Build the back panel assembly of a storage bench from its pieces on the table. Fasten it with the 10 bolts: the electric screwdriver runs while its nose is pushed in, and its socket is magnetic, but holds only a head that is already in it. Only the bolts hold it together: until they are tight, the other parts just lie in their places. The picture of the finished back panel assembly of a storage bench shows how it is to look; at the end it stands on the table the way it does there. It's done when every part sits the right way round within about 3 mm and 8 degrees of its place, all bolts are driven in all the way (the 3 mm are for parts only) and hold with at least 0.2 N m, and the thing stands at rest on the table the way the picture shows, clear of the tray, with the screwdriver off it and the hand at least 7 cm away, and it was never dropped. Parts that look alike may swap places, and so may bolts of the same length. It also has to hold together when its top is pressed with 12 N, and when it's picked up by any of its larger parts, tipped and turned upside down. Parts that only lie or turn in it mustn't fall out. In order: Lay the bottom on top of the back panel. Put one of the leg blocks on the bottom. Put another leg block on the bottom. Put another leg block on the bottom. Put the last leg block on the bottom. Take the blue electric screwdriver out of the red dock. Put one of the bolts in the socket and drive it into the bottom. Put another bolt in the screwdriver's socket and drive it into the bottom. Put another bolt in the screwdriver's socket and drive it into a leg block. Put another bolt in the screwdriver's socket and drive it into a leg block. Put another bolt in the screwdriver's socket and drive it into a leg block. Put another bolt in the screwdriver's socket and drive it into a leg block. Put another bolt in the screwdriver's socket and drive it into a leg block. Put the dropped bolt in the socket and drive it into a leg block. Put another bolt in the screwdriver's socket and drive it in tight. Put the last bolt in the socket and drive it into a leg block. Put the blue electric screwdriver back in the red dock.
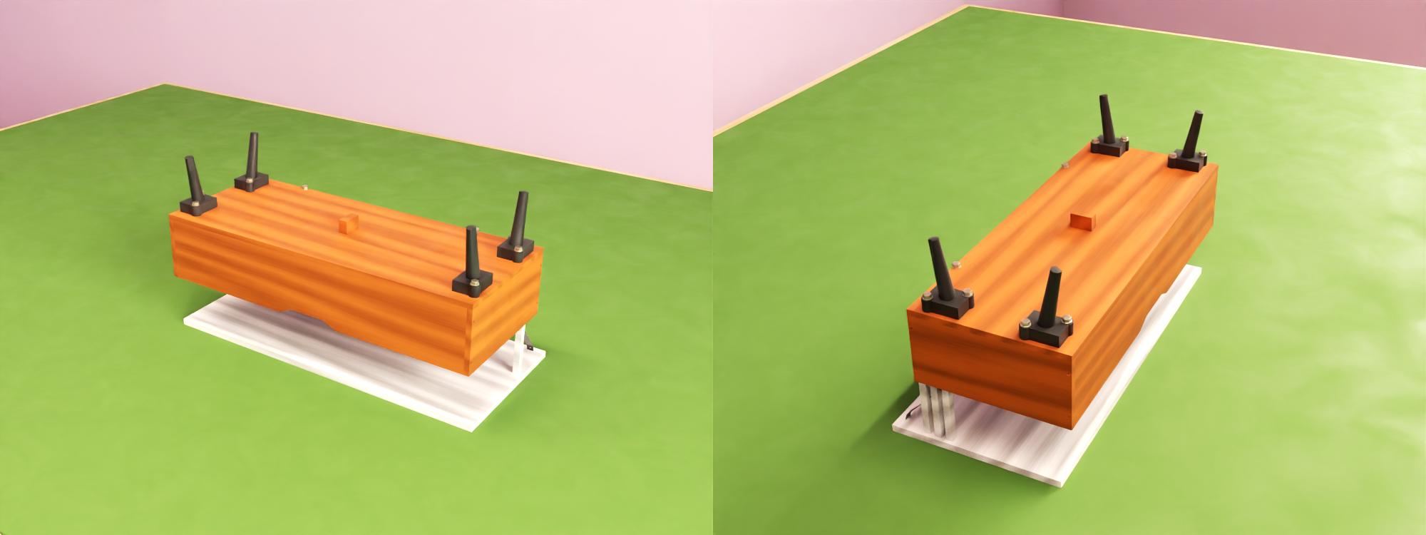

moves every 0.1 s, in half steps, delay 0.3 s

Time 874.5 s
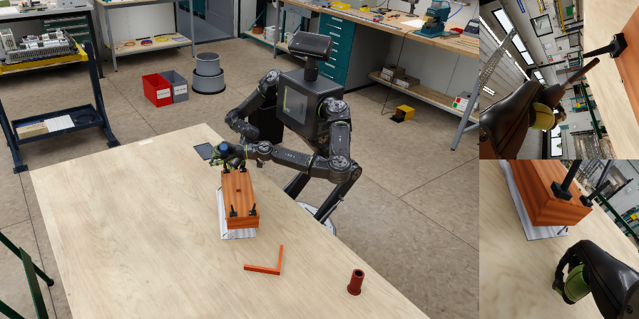C534 R497765616498600499430497428000t518540606i519552608m507545562r490543556l478542551e493736706 L473711564420536452557524422000t515457624i517447623m506458578r490462574l477464572e594697536

R452486567500526500500 L539464476488488496500t502486495
R452490567500526500500i501496497 L539468476488486496500
R454494570500528500500 L539472476488486496500
R452500571501528502500 L539474476486486497500
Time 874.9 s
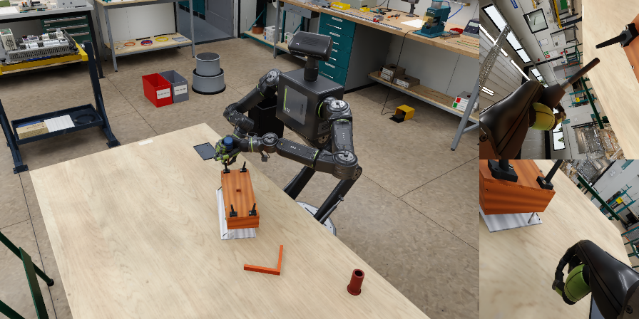C534 R486759629498600499418497443000t518539606i519552608m507545562r490543556l478542551e491732717 L479702560424534445563518424000t515457624i517447623m506458578r490462574l477464572e598690534

R451504570501526502500 L540476478486486497500
R451508570500526500500e505472555 L542476477488486496500
R453510569500526500500 L541476475488484496500
R457516564501524502500 L541478475485484495500
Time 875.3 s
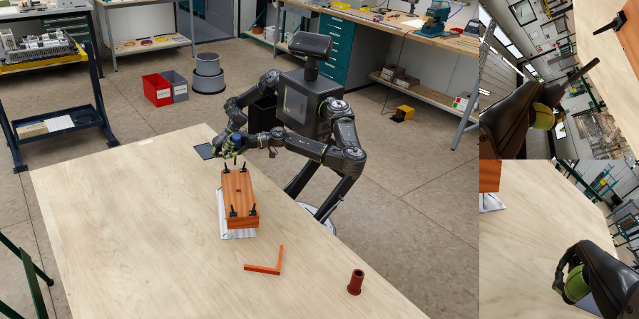C534 R475758645497600499408497461000t518539606i519552608m507545562r490543556l478542551e492728730 L487696554431529434570509430000t515457624i517447623m506458578r490462574l477464572e605685533

R463522558501522502500 L542478477485484495500
R474526539500514500500 L540480478486486497500
R486530523500508500500 L539482476486486497500
R495526510 L536484478488486496500
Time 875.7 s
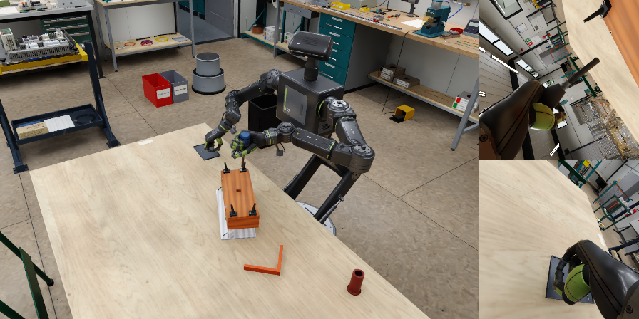C534 R465761660497600500402497480000t518539606i519552608m507545562r490543556l478542551e494723741 L497691547439523424578499438000t515457624i517447623m506458578r490462574l477464572e611682533

R500520504 L534486482491486496500
R501512502 L528488485491488496500
Ri501496498 L522488486493492497500
R503498501t500501499i500499499 L517492490496494498500
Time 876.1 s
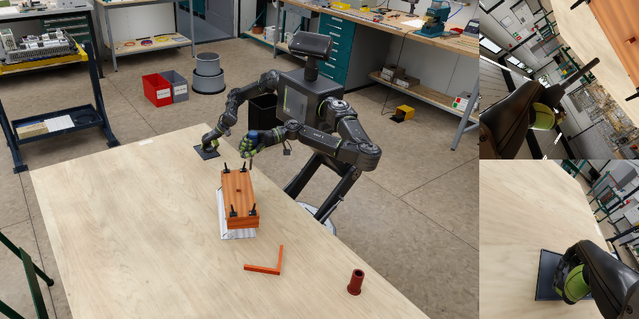C534 R461768666497600500401497487000t518539606i519552608m507545562r490543556l478542551e496722746 L506687541449515415585490448000t515457624i517447623m506458578r490462574l477464572e617680533

Rt500499500i500501500 L513494494496496498500
Rt500497500i499503500 L506496499
Rt500495501i499505500
Rt500497500i499506500m500499503r500498502l500499502
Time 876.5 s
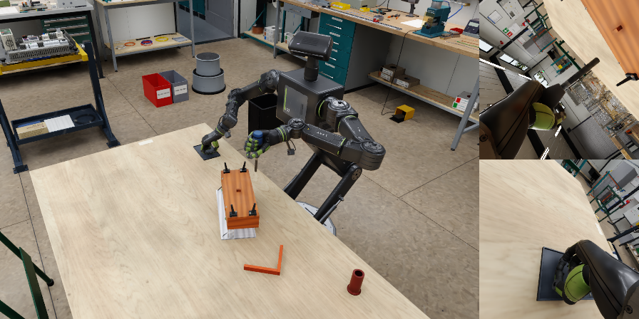C534 R461769666497600500401497487000t518539606i519552608m507545562r490543556l478542551e497722746 L511686538454512412587486453000t515457624i517447623m506458578r490462574l477464572e619680533

Rt500498500m500499506r500498504l501498503
Rl501498505
Rm500500506r500499506l500499503
Rm500500506r500499505
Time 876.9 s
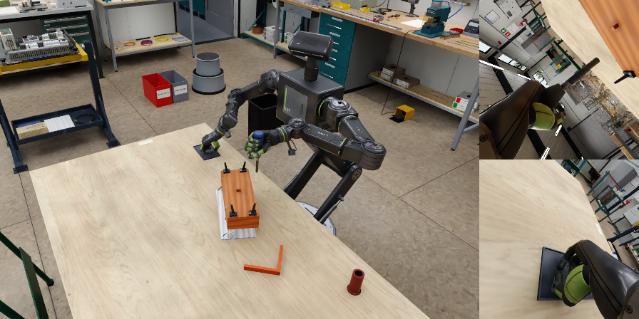C534 R461769665497600500401497487001t517535606i518558608m507544564r490542557l478541552e497723745 L511686538455511411587485454000t515457624i517447623m506458578r490462574l477464572e619679533

Rr500499505l500500502
Rr500500502
Rm500500502r500500502
Rl500500502
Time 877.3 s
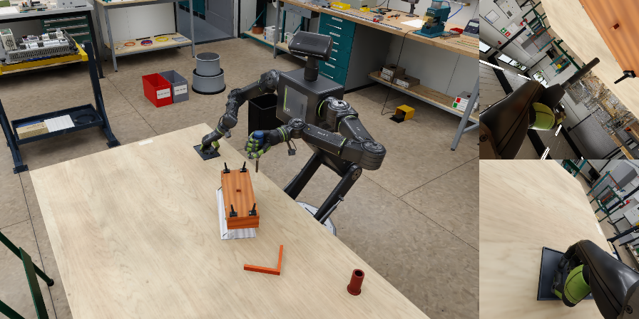C534 R461769665497600500401497487002t517535606i518559608m507544571r490541563l478540555e497723745 L511686538455511411587485454000t515457624i517447623m506458578r490462574l477464572e619679533

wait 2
Rl501500501
R501496502
R501480502
R499458503
R493438516500498500500e483464515
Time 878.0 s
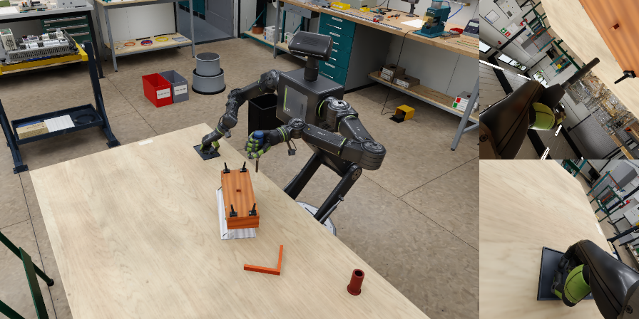C534 R461769665497600500401497487002t517535606i518559608m507544574r490540566l479540559e497723745 L511686538455511411587485454000t515457624i517447623m506458578r490462574l477464572e619680533

R485424533501496497500
R478418548501494497500 Lt503486494
R473418559501492497500
R472426562500492496500
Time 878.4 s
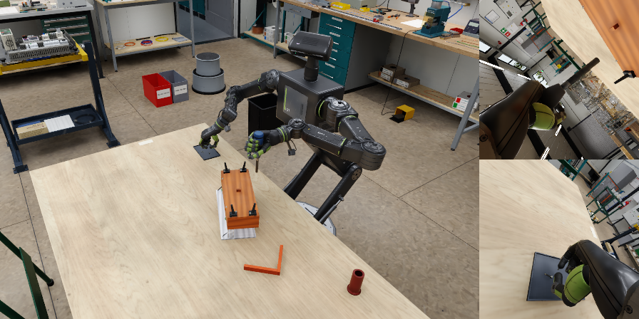C534 R459759668497600500401497486002t518535606i518559608m507544574r490540566l479540559e494719747 L511686538455511411587485454000t515457624i517447623m506458578r490462574l477464572e619680533

R475438555500494496500 L503496501t502486495
R482454539499496498500
R490468525500496500500
R494484513
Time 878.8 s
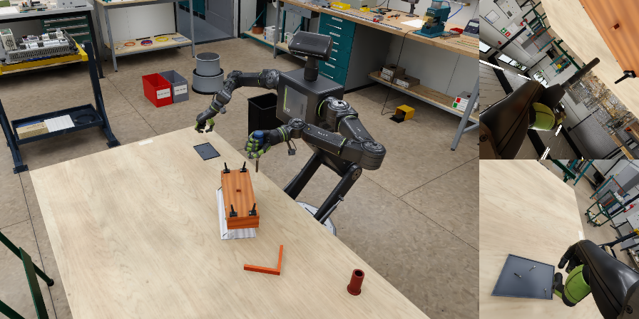C534 R453742680499600500402500481002t518535606i518559608m507544574r490540566l479540559e494700759 L511686538455511411587485454000t516457624i517447623m506458578r490462574l477464572e619680533

hold
R501498502
hold
hold
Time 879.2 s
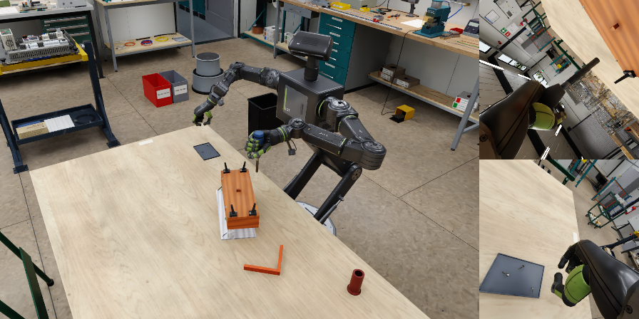C534 R451737685500600501402500478002t518535606i518559608m507544574r490540566l479540559e497689764 L511685538455511411587485454000t516457624i517447623m506458578r490462574l477464572e620679533

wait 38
R498496501
R484488500500496500500
R469482500500488500500
R463480497500474500500
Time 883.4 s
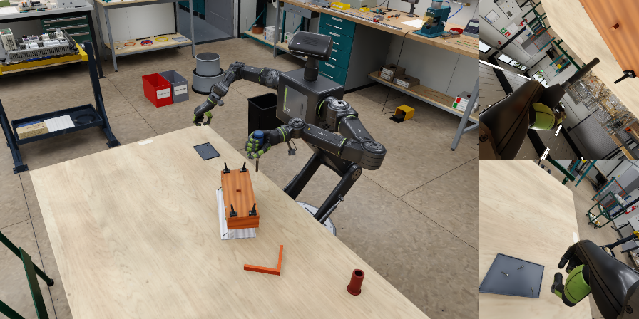C534 R451736685500600501402500479002t518535606i518559608m507544574r490540566l479540559e497689764 L511685538455511411587485454000t516457624i517447623m506458578r490462574l477464572e620679533

R465482493498462501500
R471486492498454501500
R479490492499448503500
R485494490499446503500
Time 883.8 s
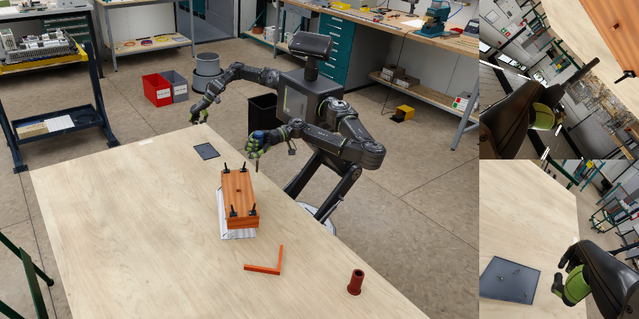C534 R444733684500600501406501465002t518535606i518559608m507544574r490540566l479540559e497689764 L511685538455511411587485454000t516457624i517447623m506458578r490462574l477464572e620679533

R489498490498448501500
R492500491498448501500
R494502490500446500500
R498504489500446500500
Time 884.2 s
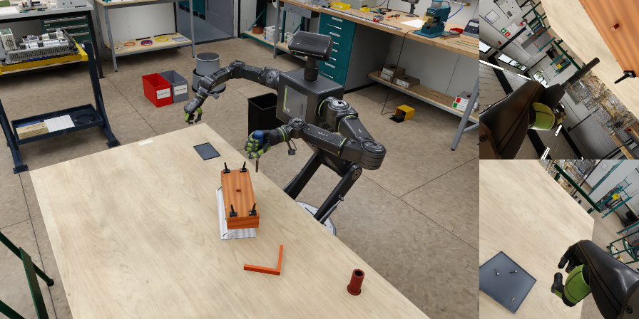C534 R439732682500600500427500432002t518535606i518559608m507544574r490540566l479540559e496689764 L511685538455511411587485454000t516457624i517447623m506458578r490462574l477464572e620679533

R500506488498446501500
R500506488499446503500
R502506487499446503500
R504508488500446500500
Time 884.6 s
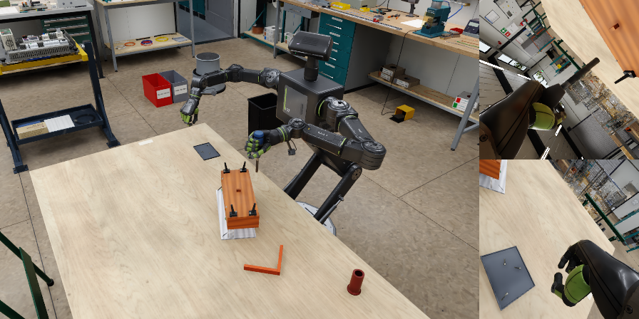C534 R438733680500600499456500410002t518535606i518559608m507544574r490540566l479540559e494693761 L511685538455511411587485454000t516457624i517447623m506458578r490462574l477464572e620679533

R505508490500446500500
R507508489500448500500
R507508489500448500500
R508508490500448500500
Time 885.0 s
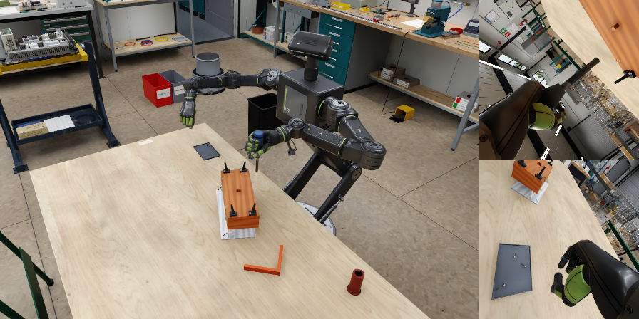C534 R438735677500600498495498400002t518535606i518559608m507544574r490540566l479540559e489701752 L511685538455511411587485454000t516457624i517447623m506458578r490462574l477464572e620679533

R510510489500446500500
R512510488500446500500
R513512487500448500500
R514514489500450500500
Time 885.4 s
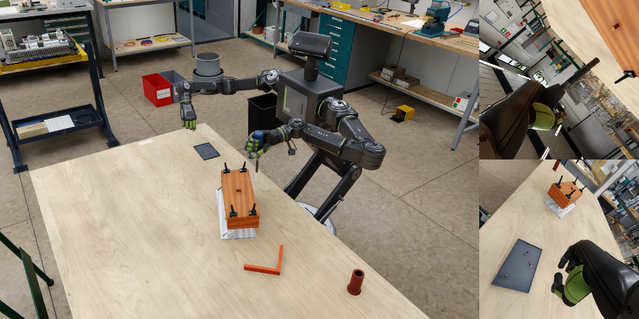C534 R439737674501600498535498406002t518535606i518559608m507544574r490540566l479540559e483705742 L511685538455511411587485454000t516457624i517447623m506458578r490462574l477464572e620679533

R516514488500450500500e481496458
R519514486500448500500e480486463
R521514488500448500500e482480466 Le500494500
R522516489500448500500e484478470
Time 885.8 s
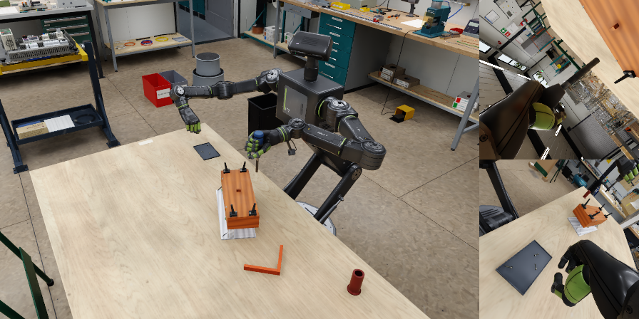C534 R442741671502600498569497428002t518535606i518559608m507544574r490540566l479540559e479707731 L511686538455511411587485454000t516457624i517447623m506458578r490462574l477464572e620679533

R523518488500450500500e485480472
R527522491500450500500e489482474
R530522491500450500500e490482476
R536524490500452500500e490484480
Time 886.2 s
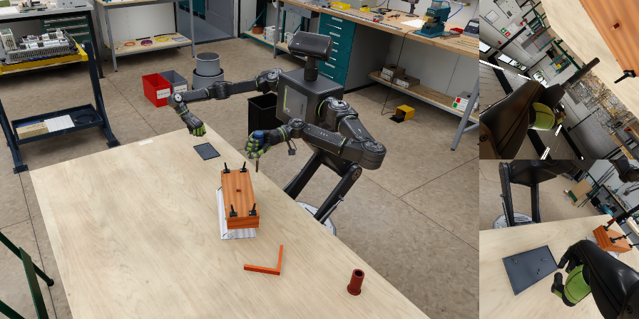C534 R446744668503600499592497461002t518535606i518559608m507544574r490540566l479540559e475703724 L511685538455511411588485454000t516457624i517447623m506458578r490462574l477464572e620679533

R541528491500458500500e493488485
R546528491499466498500e498492492
R544528492499476498500
R532526495500488500500e501504497
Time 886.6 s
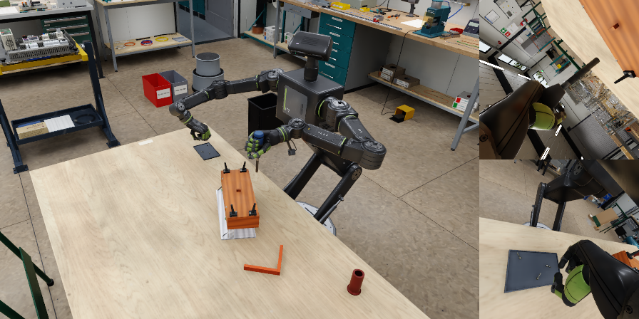C534 R452750666503600500600497498002t518535606i518559608m507544574r490540566l479540559e472699719 L511686538455511411587485454000t516457624i517447623m506458578r490462574l477464572e620679534

R518520499500496500500
R507508500
hold
R501498502
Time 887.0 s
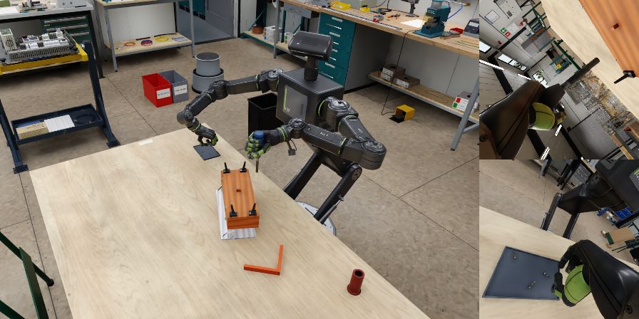C534 R461757664503600501598497518002t518535606i518559608m507544574r490540566l479540559e472699718 L511686538455511411587485454000t516457624i517447623m506458578r490462574l477464572e620679534

hold
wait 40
R503502501
R501516502
R498530501500498500500
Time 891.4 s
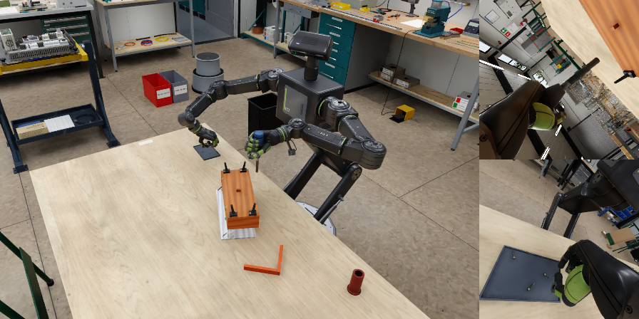C534 R462758664504600501598496518002t518535606i518559608m507544574r490540566l479540559e472699718 L511686538455511411587485454000t516457624i517447623m506458578r490462574l477464572e620679534

R500538500
R500538500
R501528502
R502518503
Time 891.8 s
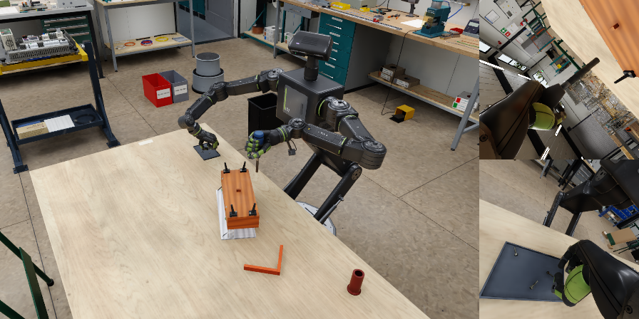C534 R462764664504600501598496518002t518535606i518559608m507544574r490540566l479540559e473702717 L511686538455511411587485454000t516457624i517447623m506458578r490462574l477464572e620679534

hold
hold
hold
hold
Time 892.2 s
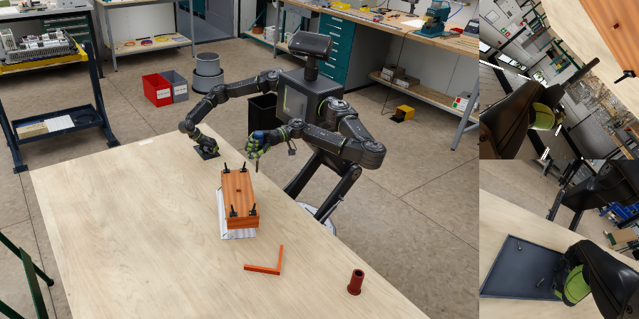C534 R462769664504600501598496519002t518535606i518559608m507544574r490540566l479540559e473704716 L511686538455511411587485454000t516457624i517447623m506458578r490462574l477464572e620679534

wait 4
R501500502
Lt501486495
R503502501
hold
R501500502
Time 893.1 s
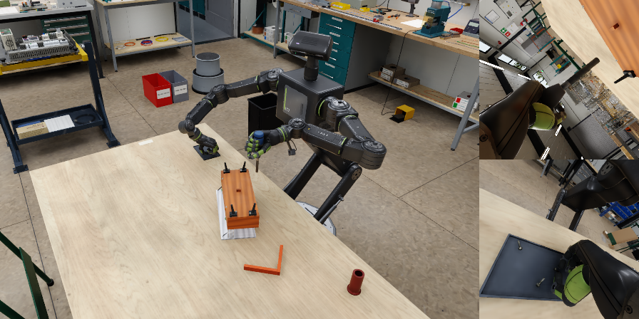C534 R462769664504600501598496518002t518535606i518559608m507544574r490540566l479540559e473704716 L511686538455511411587485454000t516457624i517447623m506458578r490462574l477464572e620679534

R501500502 Lt502486494
R501502502
hold
Lt502486495
hold
Rt500499501
Rt500501501i500498501
Rt500504501i500496501
Ri501495500
R501500502t500503500i501495500
Ri501495500
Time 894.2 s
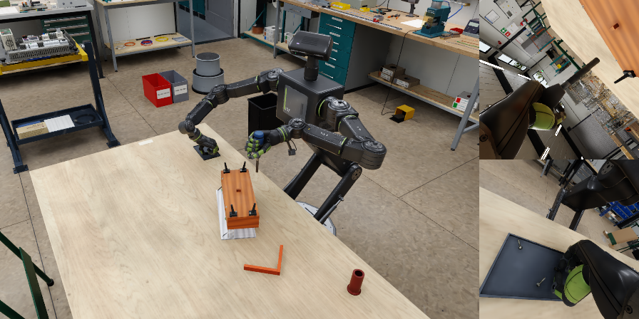C534 R462769664504600501598496518001t518535606i518559608m507544574r490540566l479540559e474704716 L511686538455511411587485454000t515457624i517447623m506458578r490462574l477464572e620679534

Rt500503500
Rt500499500i499500500
R501502502t500501498i500498498m500500499r500500499
Rt501503497i501496497m500500497r500500497l500500497
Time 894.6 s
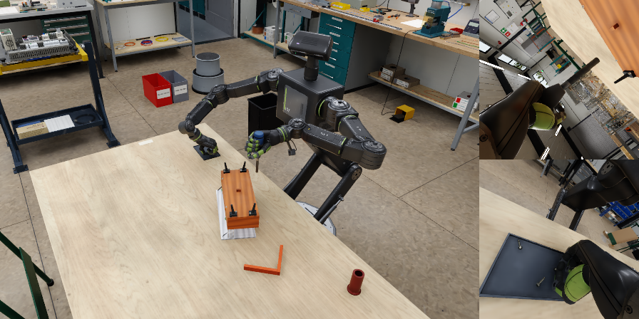C534 R462769664504600501598496518000t518539606i519553608m507544574r490540566l479540559e474704715 L511686538455511411587485454000t515457624i517447623m506458578r490462574l477464572e620679534

hold
Rm500500497r500500497
Ri500497499m500500497r500500497l501500498e526564496
Rm500500497l501501498
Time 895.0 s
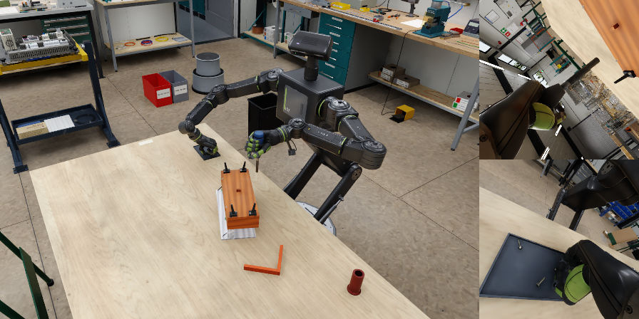C534 R462770664504600501598496518000t518539605i519552607m507544573r490540565l479540559e474704715 L511686538455511411587485454000t515457624i517447623m506458578r490462574l477464572e620679534

Rm500500497r500500497l500501498
Rm500500497r500500497l500500498
Rm500500497l500500498
Rt500503499m500500497r500501497l500501498
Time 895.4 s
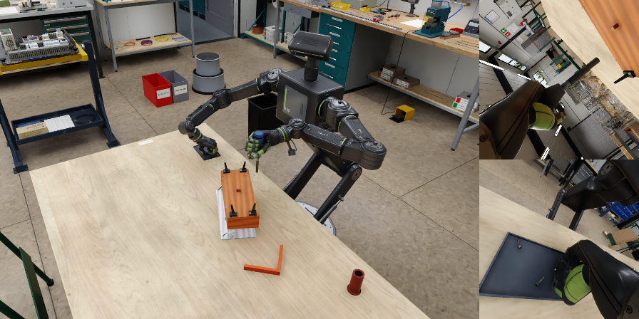C534 R462770664504600500598496519000t518539605i519552607m507544569r490540561l479540555e477712715 L511686538455511411587485454000t515457624i517447623m506458578r490462574l477464572e620679534

Rm500500497l500501498
hold
Rm500501498r500501499l500501499
hold
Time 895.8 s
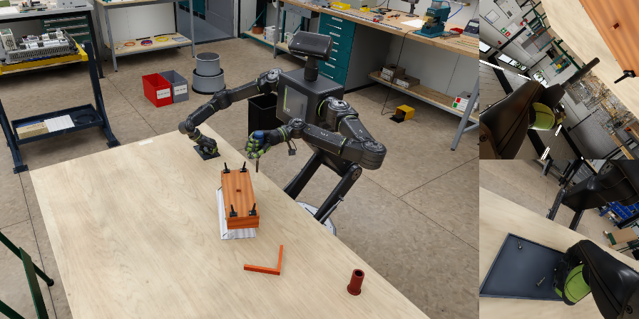C534 R462770664504600501598496518000t518539605i519552607m507544566r490540558l479541553e477712715 L511685538455511411587485454000t515457624i517447623m506458578r490462574l477464572e620679534

Rr500501499
Rr499501499
Rr499502499 Lt503486494
hold
Rr500501500
Lt502486495
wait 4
Rt500502500m500500501l500499501
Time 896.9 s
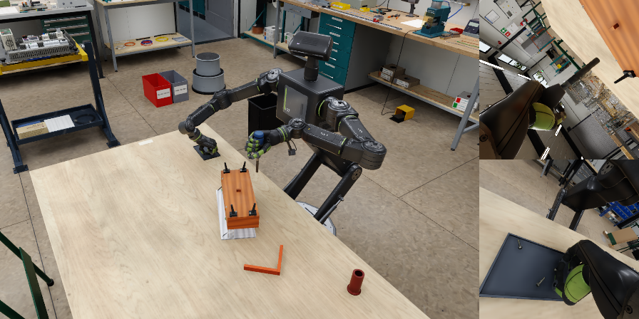C534 R462770664504600501598496518000t518539605i519552607m507545563r490543556l478542551e477712715 L511686538455511411587485454000t516457624i517448623m506458578r490462574l477464572e620679534

Rr500499501
Rm500500502r500499502
Rt500503499
Ri501497498l501500500
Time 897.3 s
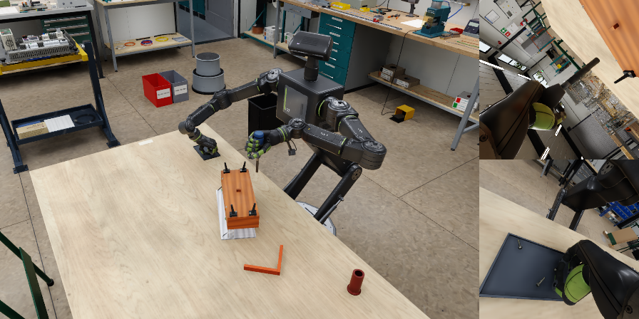C534 R462770664504600501598496518000t518539605i519552607m507545563r490543556l478542551e477712715 L511686538455511411587485454000t516457624i517448623m506458578r490462574l477464572e620679534

Rm500500499r500501499
hold
Rr500501498l500500499
Rm500500499
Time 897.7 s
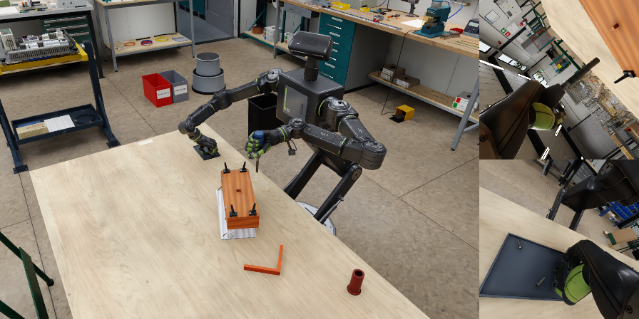C534 R462769664504600501598496518000t517539606i519552607m507545565r490542558l478541552e477712715 L511686538455511411587485454000t516457624i517448623m506458578r490462574l477464572e620679534

hold
R501498502
R501484502501502502500 L499498510501500502500
R500468500503504501500e490476506 L495498519502502503500
R501464495509518499500t501504499i500496498l500501500e483464499 L491500531503504505500
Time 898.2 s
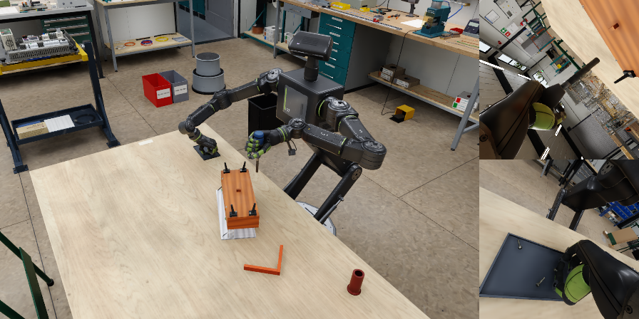C534 R462770664504600501598496518000t517539606i520552607m507545563r490543556l478541551e477712715 L511686538455511411587485454000t516457624i517448623m506458578r490462574l477464572e620679534

R500470488518534499500e484464489 L487502541503506505500
R500476484523544495500e486470481 L485504549504508507500
R500482484524548493500 L482508555505508509500
R501484483524548490500 L480508559505508509500
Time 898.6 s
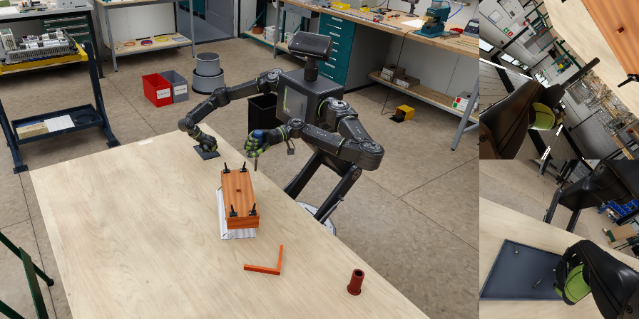C534 R462764663504600506600496508000t517539606i519552607m507545563r490543556l478542551e474706715 L510686543453511412587489452000t516457624i517448623m506458578r490462574l477464572e616680533

R502484485523548488500 L479506562505510509500
R501486486522548486500 L479506562505510509500
R502490487520548483500 L480508559505508509500e448516503
R503492489519548481500 L480508559505508509500
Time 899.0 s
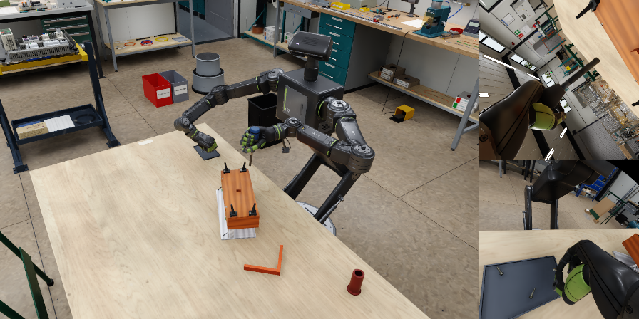C534 R462760659515596522595491471000t518539606i519552608m507545563r490543556l478542551e473704711 L505688555447510416584496446000t516457624i517448623m506458578r490462574l477464572e606684533

R503490489517548482500 L481508561503510510500
R503490489515550479500 L479508562503510510500
R503490489513550478500e503506517 L477508558505508509500
R503492489510548478500 L476510557505508509500
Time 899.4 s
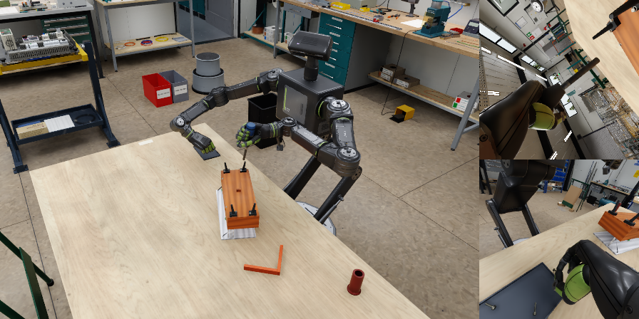C534 R462758657534590527580488441000t518539606i519552608m507545563r490543556l478542551e473705709 L500690566441509420581502441000t516457624i517448623m506458578r490462574l477464572e597687534

R504492491509548476500 L478510556502510508500e450522518
R505492490506548475500 L479510557502510508500
R506490491503548475500 L480508559503510510500
R506490491501548474500 L479510557503508510500
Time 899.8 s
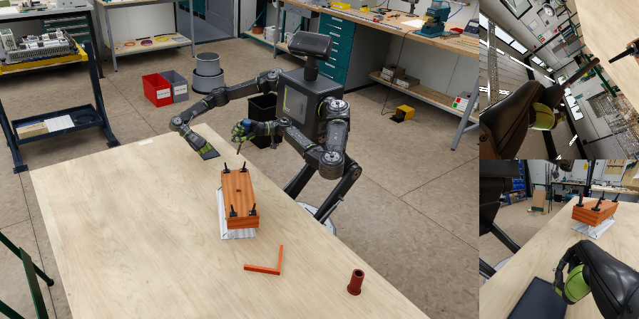C534 R463756654557580518549484414000t518539606i519552608m507545563r490543556l478542551e474707713 L494693579435506424576510436000t516457624i517448623m506458578r490462574l477464572e585694537

R506490491498548473500 L479512555503508510500e459526529
R508490490496550474500 L479512555505510509500
R510488489494550475500 L478512556505510509500
R512490488492548475500e540524558 L478516556503508510500
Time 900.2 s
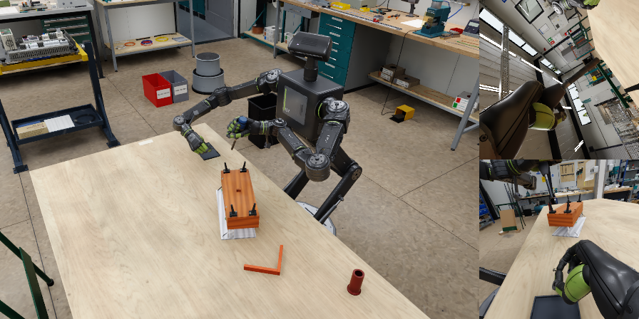C534 R465754651575566496512481402000t518539606i519552608m507545563r490543556l478542551e478711724 L489695592430503429571516431000t516457624i517448623m506458578r490462574l477464572e574701543

R512490488489548474500e550536556 L478516556503508510500
R513490487486548478500e560544552 L479518555502510508500e467522534
R515488486485548479500e569548547 L478518553502508508500
R515486486483548480500e575550539 L479518546502508508500
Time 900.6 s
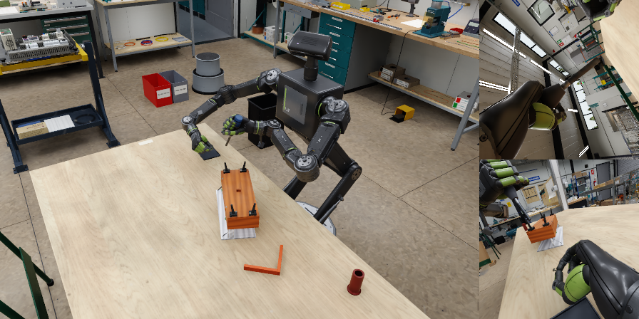C534 R466751647579550465471479406000t518539606i519552608m507545563r490543556l478542551e485714737 L483699605425499433565523427000t516457624i517448623m506458578r490462574l477464572e566707550

R515486486481548481500e581552530 L482520539503506505500
R517482485482542485500e579550518 L487520529503504505500
R518480487484534489500e571544509 L489518521502504503500
R516476488491522494500e549530503 L493516511
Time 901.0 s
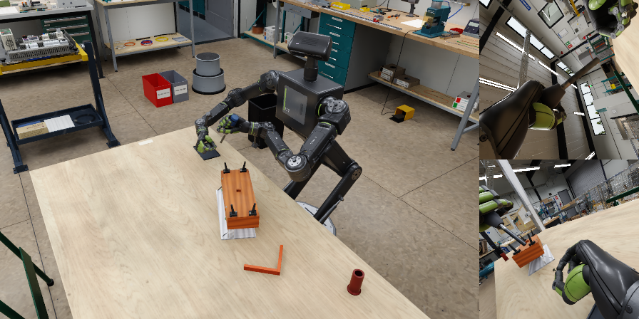C534 R468748643567531433436478426000t518539606i519552608m507545563r490543556l478542551e500724748 L477703617422495438558528424000t516457624i517448623m506458578r490462574l477464572e560712558

R514476492496510498500 L496512505
R509482495e509506499 L498506501
R505492497t500503498
L503496501
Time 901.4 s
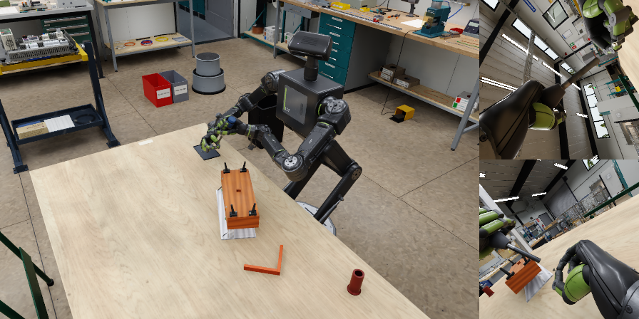C534 R471744640549518415418477448000t518539606i519552608m507545563r490543556l478542551e514733750 L474708622420493440556531423000t516457624i517448623m506458578r490462574l477464572e558716563

hold
hold
hold
hold
